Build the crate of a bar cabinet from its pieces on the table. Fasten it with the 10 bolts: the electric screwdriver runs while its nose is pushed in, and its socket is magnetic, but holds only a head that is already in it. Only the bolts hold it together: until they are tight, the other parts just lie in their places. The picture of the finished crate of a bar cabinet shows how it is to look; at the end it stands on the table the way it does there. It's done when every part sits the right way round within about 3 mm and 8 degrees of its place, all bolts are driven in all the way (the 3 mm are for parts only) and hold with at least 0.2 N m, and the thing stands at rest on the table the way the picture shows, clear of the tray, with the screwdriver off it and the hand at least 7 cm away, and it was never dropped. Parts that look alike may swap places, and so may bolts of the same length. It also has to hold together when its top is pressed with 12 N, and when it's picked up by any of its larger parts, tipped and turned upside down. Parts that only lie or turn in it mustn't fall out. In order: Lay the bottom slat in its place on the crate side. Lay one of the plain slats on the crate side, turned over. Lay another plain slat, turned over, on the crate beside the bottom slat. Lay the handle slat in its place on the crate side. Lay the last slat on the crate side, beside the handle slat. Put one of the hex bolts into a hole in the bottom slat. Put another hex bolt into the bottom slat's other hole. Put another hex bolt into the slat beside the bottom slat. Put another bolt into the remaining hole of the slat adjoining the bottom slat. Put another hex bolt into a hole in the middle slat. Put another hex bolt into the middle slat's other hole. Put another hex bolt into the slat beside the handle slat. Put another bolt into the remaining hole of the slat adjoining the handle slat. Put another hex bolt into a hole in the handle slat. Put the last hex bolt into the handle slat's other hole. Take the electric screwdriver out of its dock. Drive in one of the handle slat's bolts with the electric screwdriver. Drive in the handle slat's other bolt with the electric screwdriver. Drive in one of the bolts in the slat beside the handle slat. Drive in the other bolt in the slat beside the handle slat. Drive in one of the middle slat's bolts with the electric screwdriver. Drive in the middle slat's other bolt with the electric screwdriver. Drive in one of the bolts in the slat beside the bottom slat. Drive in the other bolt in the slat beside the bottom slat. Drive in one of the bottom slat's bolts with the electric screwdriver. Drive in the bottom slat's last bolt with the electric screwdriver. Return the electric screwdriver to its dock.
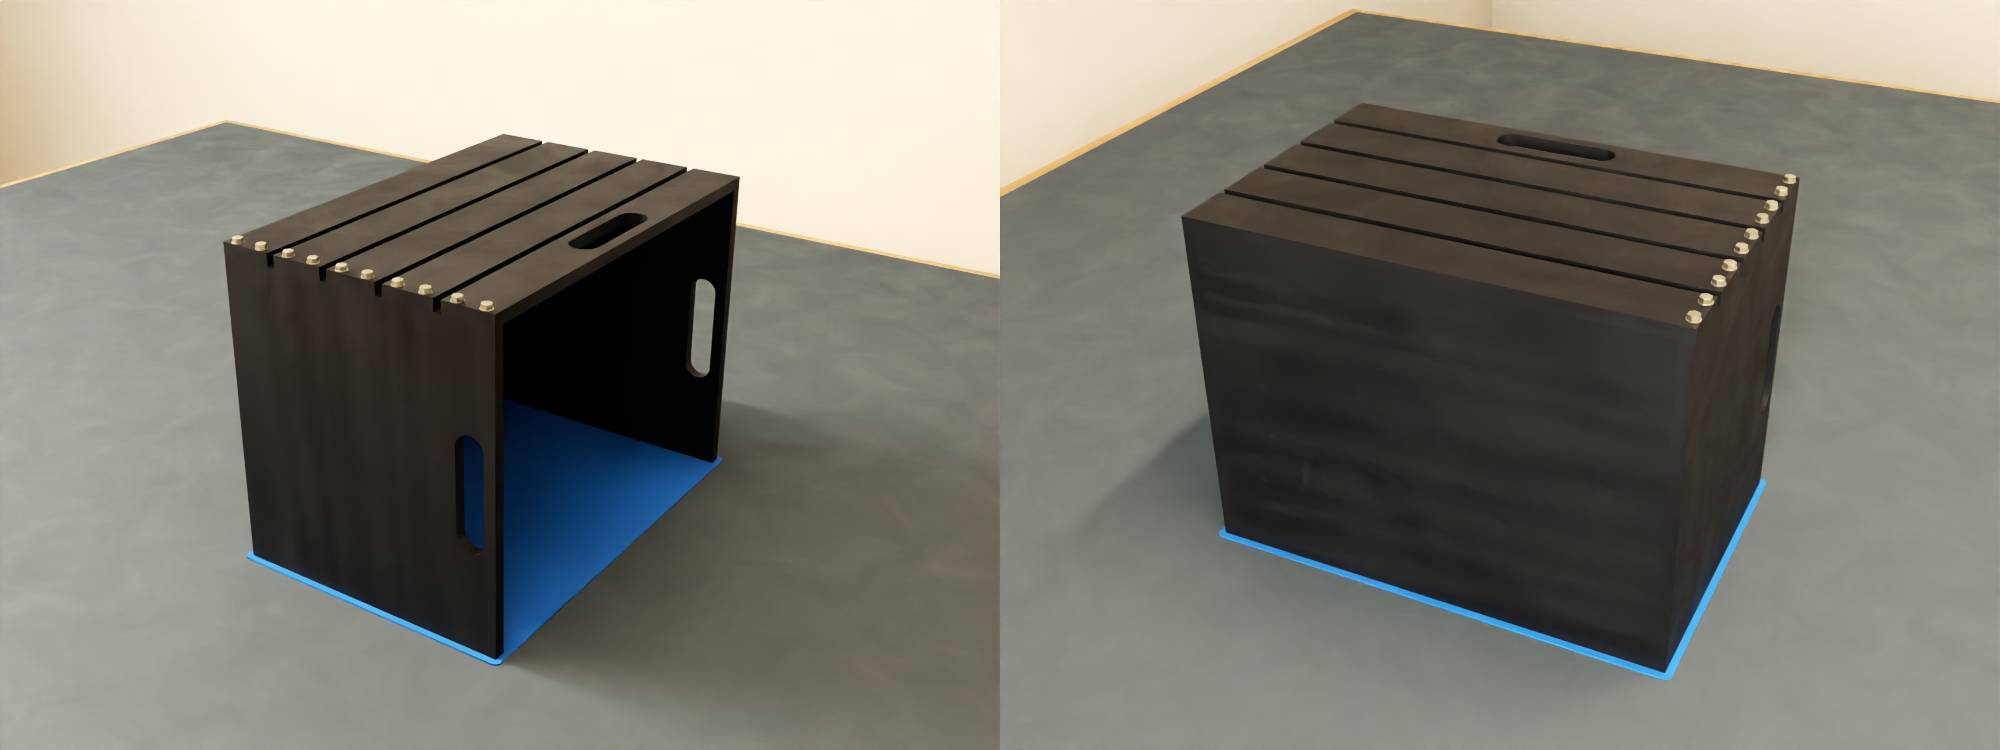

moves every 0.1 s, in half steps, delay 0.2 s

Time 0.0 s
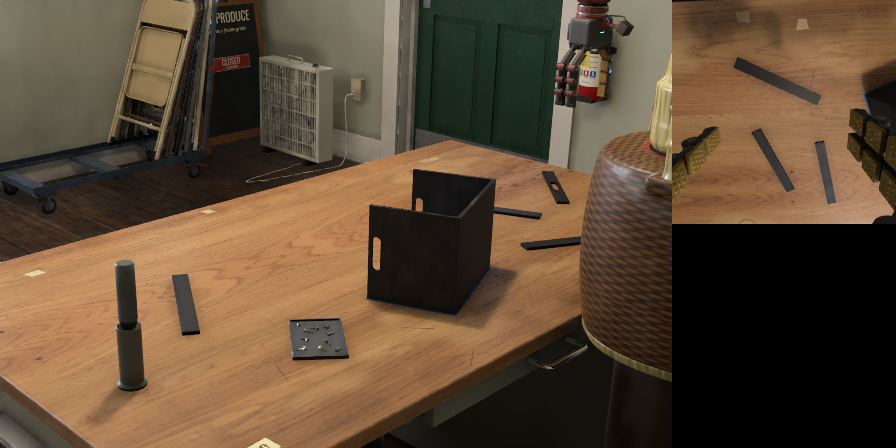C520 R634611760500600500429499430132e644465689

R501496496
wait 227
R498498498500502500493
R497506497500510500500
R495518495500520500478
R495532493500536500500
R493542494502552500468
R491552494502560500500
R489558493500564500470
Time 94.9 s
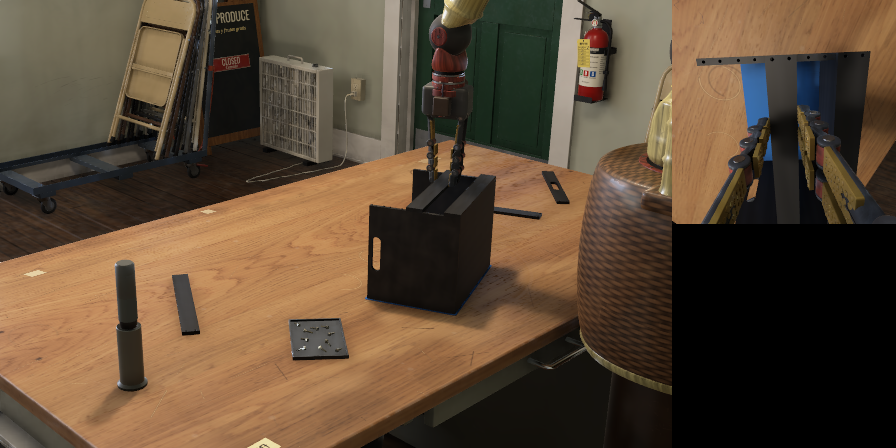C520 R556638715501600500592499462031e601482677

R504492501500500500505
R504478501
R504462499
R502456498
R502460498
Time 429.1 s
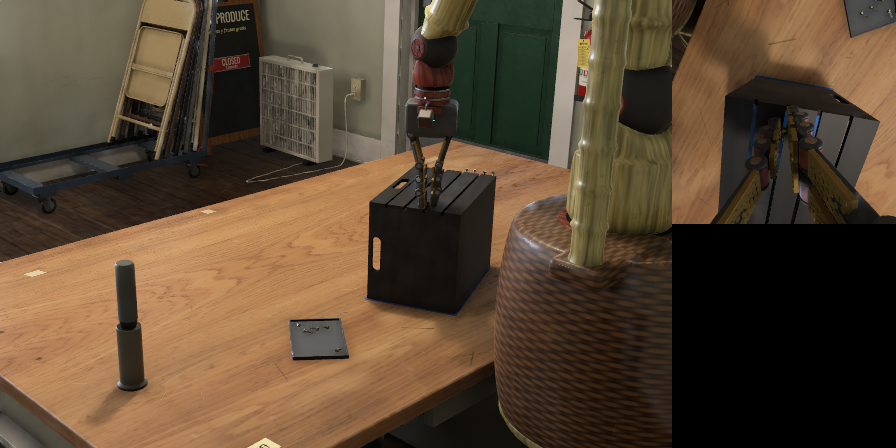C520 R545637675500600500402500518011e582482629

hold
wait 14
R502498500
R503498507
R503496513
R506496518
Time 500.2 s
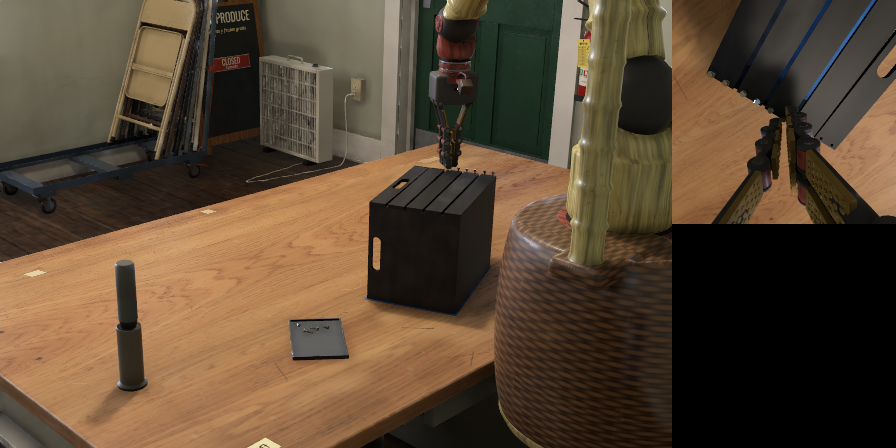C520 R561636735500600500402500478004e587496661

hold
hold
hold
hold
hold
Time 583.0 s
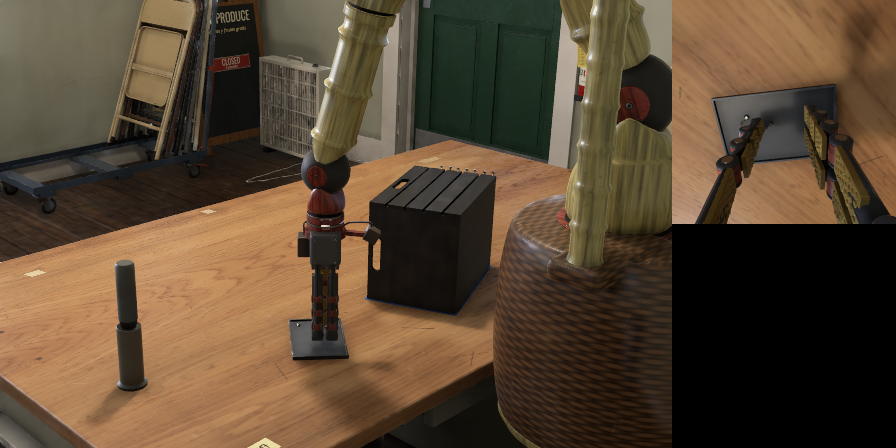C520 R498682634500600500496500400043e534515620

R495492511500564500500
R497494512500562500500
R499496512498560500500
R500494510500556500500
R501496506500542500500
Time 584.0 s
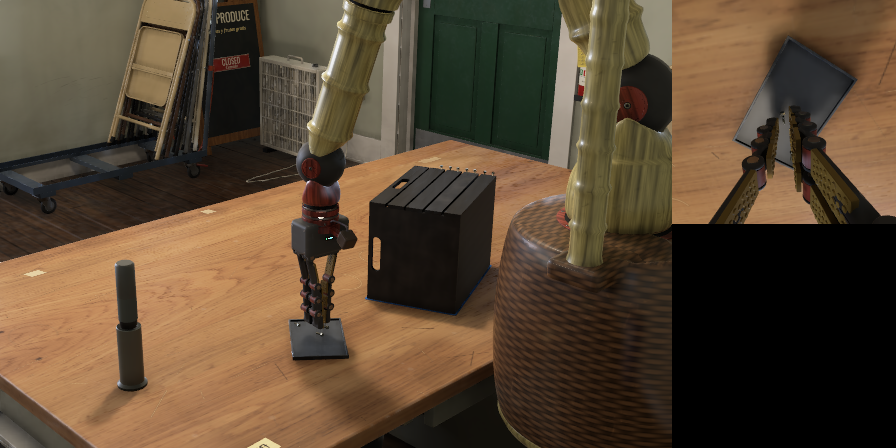C520 R495680638499600500421499439012e535515623

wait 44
R502498500500498500500
R502504500500496500500
R502508500500492500500
R502510500500492500500
R502508500500492500500
R502508500502494500500
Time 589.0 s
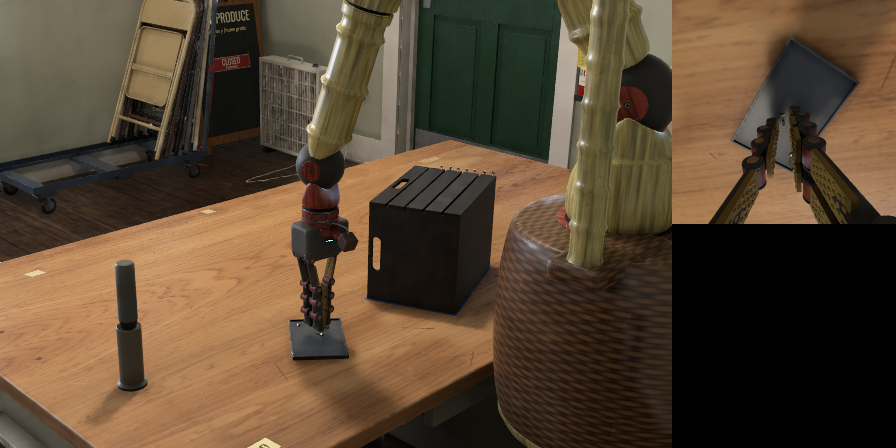C520 R495682638500600500423499436012e534516623

R502508500502494500500
R504508499500496500500
R504508499
R504508501
R504506501
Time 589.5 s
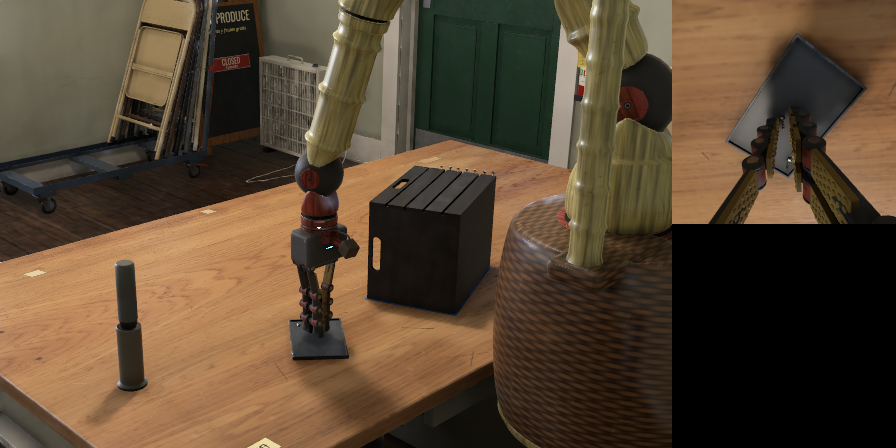C520 R495685638500600500427500432012e532519624

R502500500
R502496500
hold
hold
hold
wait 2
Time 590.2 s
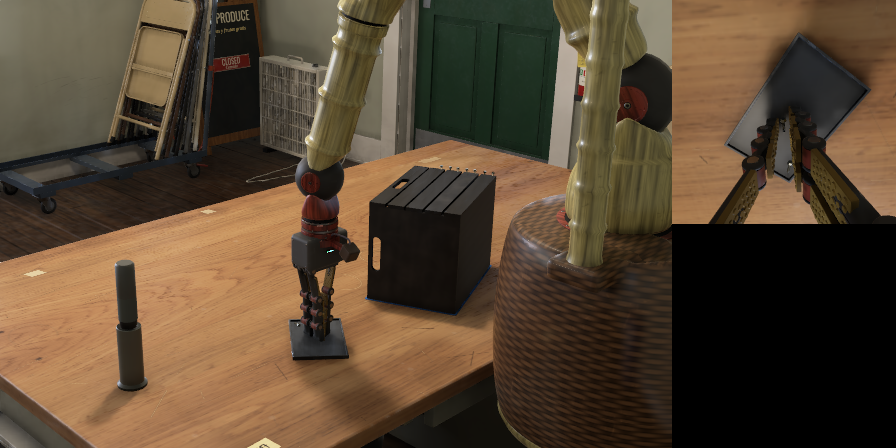C520 R495686638500600500427500432012e532520624

hold
R502498498500500500488
hold
hold
hold
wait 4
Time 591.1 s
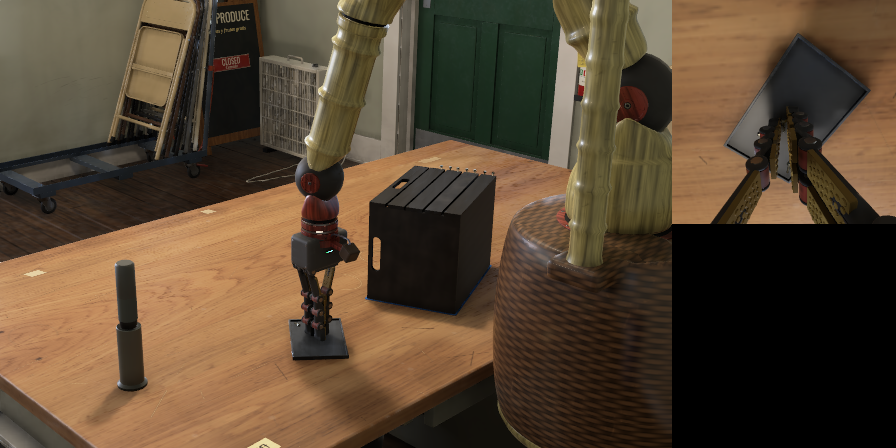C520 R495687638500600500427500432006e532520624

hold
hold
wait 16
R502494500
R502482500
R502464500
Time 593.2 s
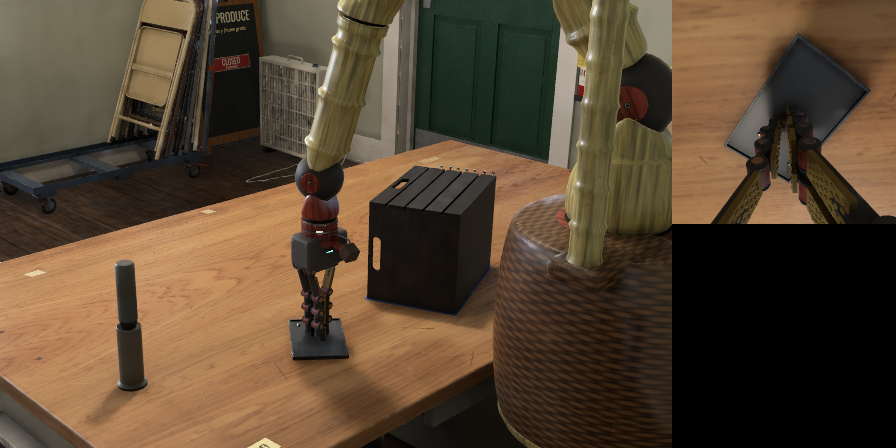C520 R495687638500600500427500432006e532520624

R507436504500510500500
R513416507500520500500
R513402513500528500500
R517398516500532498500
R516398518498532498500
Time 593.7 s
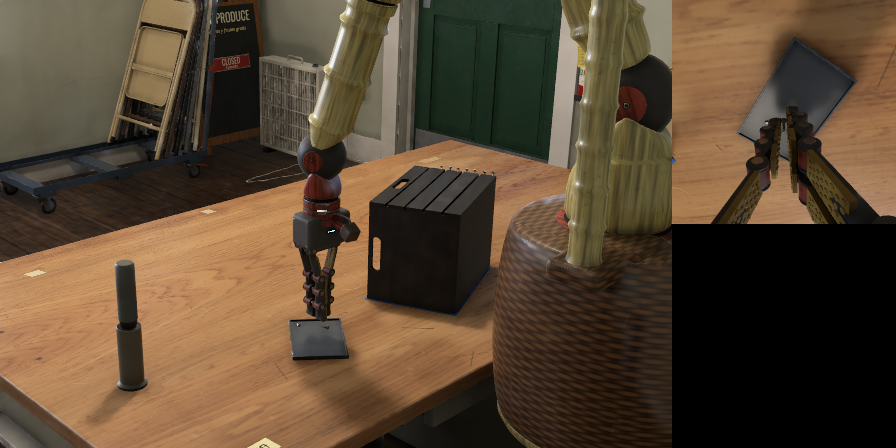C520 R496675639499600500422500437006e538510622

R514400520498534498500
R512398521500534498500
R511396523500534498500
R518398529500536500500
R528406537500536500500
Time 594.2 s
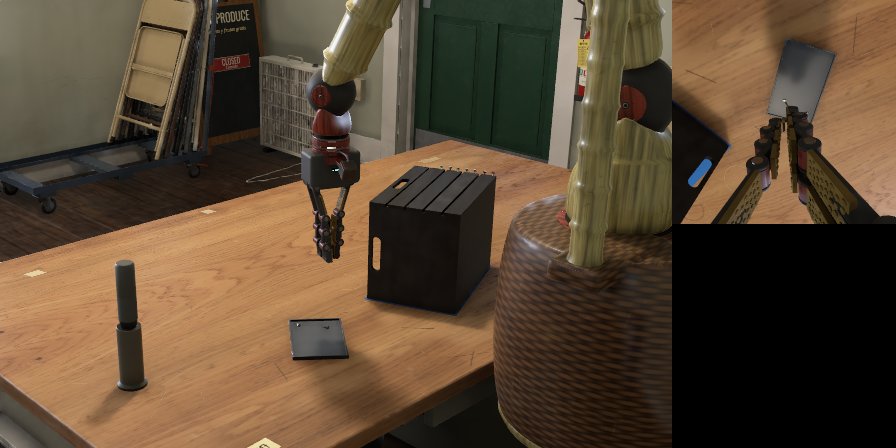C520 R500649644500600501407500463006e553492619

R543432555500536498500
R554462570498536498500
R559486581498536498500
R560498586500536498500
R561502584502534498500
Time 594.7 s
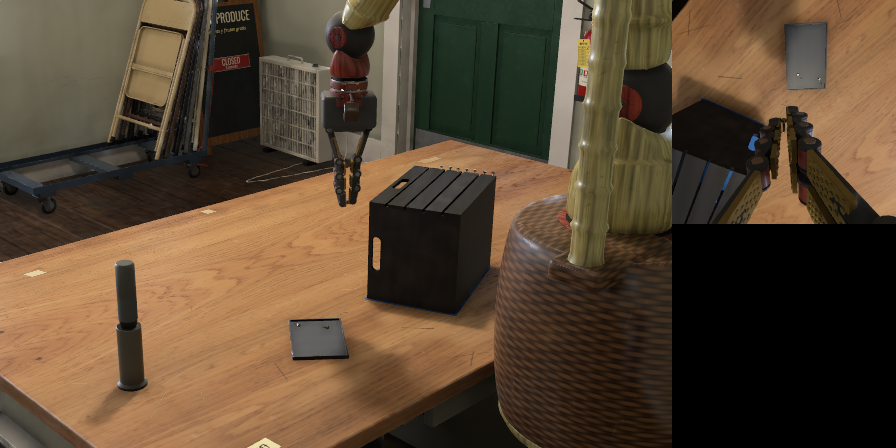C520 R508629656500600500400500495006e568481619

R561506582502534498500
R560510577502532498500
R556514570502528498500
R538520550502520500500
R519524525502510500500
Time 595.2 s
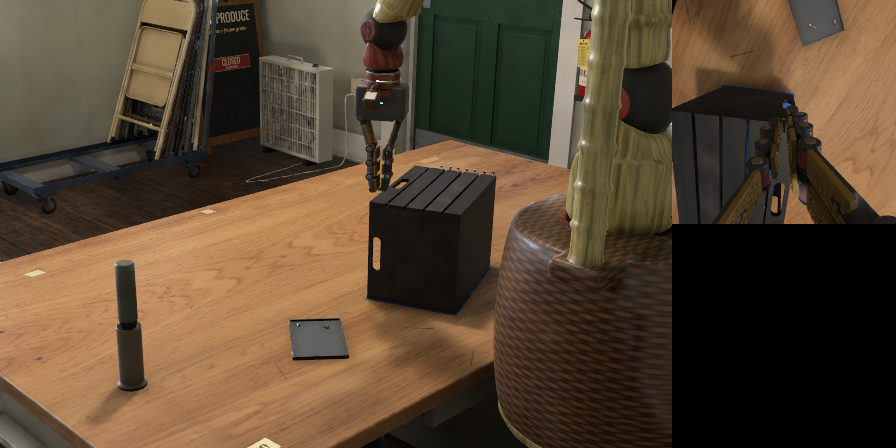C520 R524630677500600500403500526006e573482629

R506516508
hold
hold
hold
R504498501
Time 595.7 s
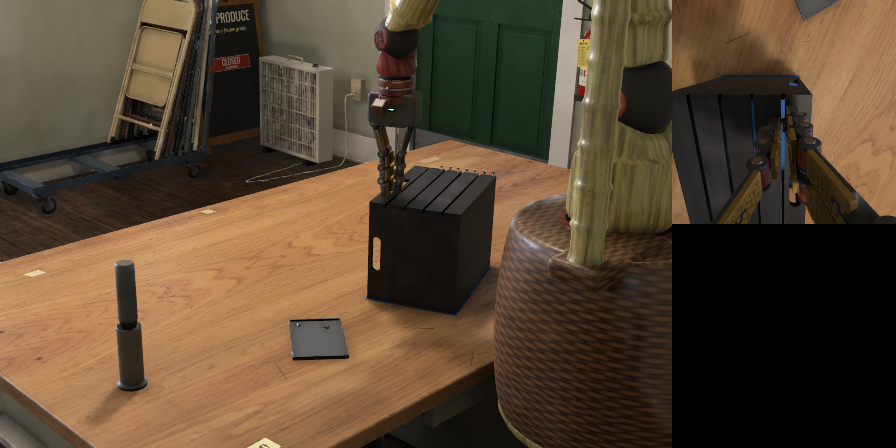C520 R528635684500600500406500535006e573485634

hold
hold
hold
hold
hold
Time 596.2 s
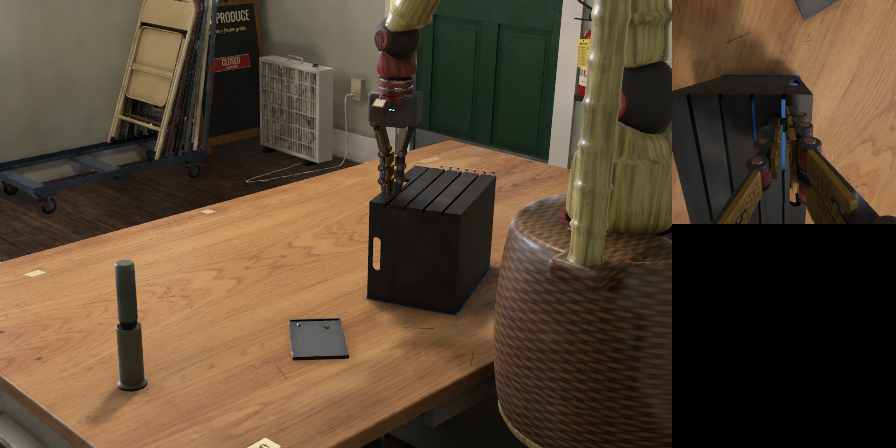C520 R529635684500600501406500535006e573485634

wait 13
R504500501500498500500
R504506501500492500500
R504508501500492500500
R504506501
R502502500
hold
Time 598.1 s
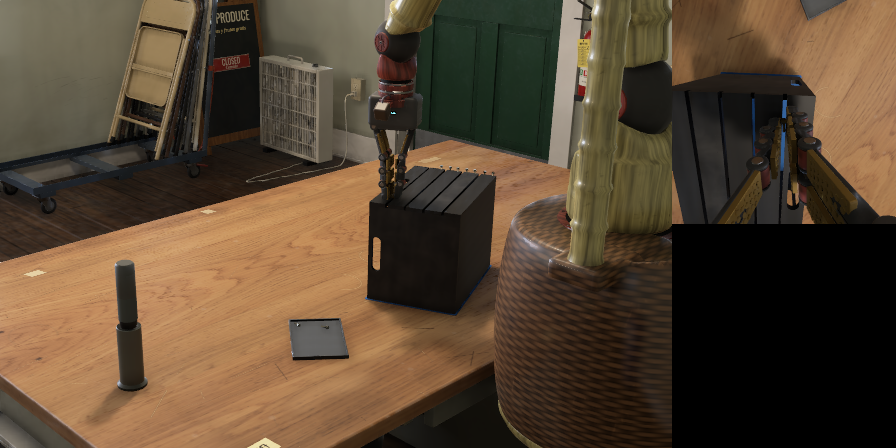C520 R529637685500600500405500531006e573486635

hold
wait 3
R502496500500500500514
R502496500500500500505
hold
hold
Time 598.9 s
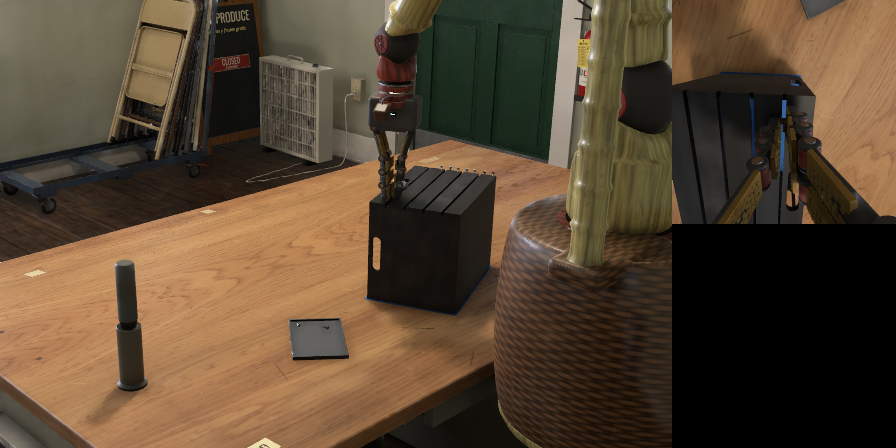C520 R529637685500600500405500531006e573486635

hold
hold
hold
hold
hold
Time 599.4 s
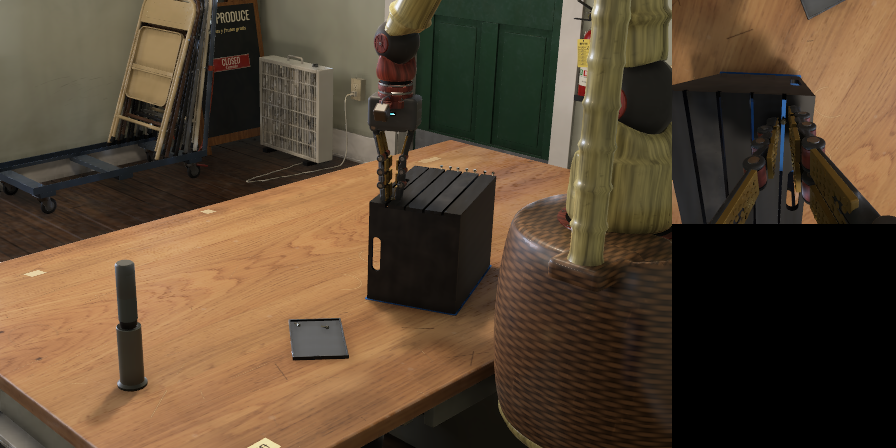C520 R529637685500600500405500531011e573486635

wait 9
R504498501
R507498504
R507500506
hold
hold
hold
hold
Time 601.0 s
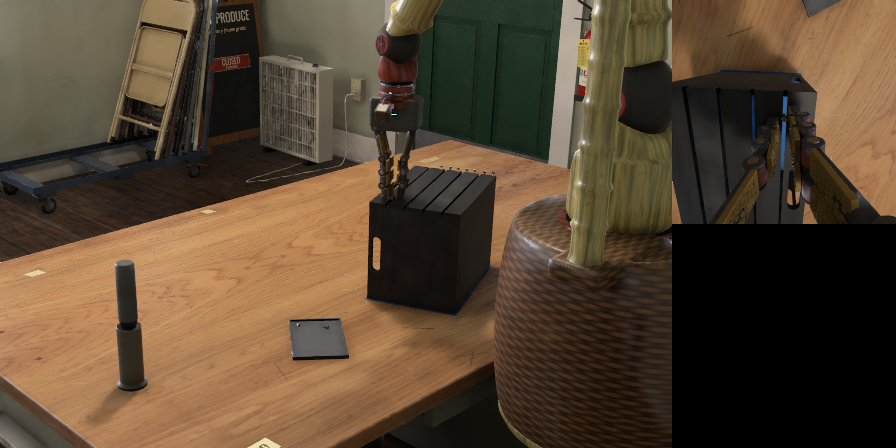C520 R529637686500600500405500531011e573486636

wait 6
R502496500
hold
R500498500
hold
R502498498
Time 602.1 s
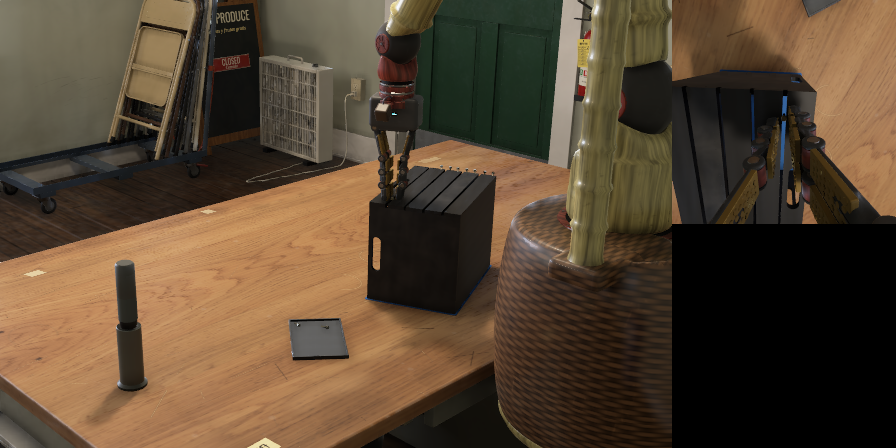C520 R529637686500600500405500531011e573486636

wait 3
R502498498500500500489
hold
R502500498
hold
hold
